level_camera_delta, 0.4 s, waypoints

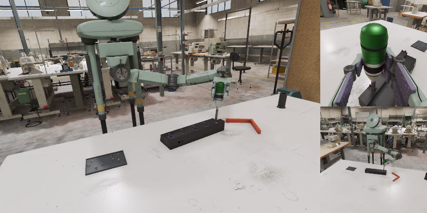R 257 252 797, -38 26 -89, -92 -6 38, 37. Base. Camera 429, -2 34 94, 100 6 0

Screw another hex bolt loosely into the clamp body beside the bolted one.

R500501500500500500484 B500500500
